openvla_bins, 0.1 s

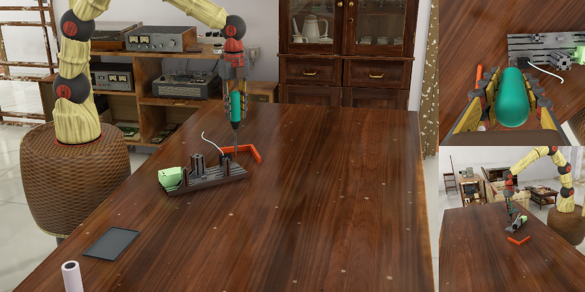R 52 -115 1760, 3 92 40, -91 19 -37, 36. Base. Camera 809, -4 -92 -39

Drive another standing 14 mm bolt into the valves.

128 131 130 128 128 128 50 128 128 128
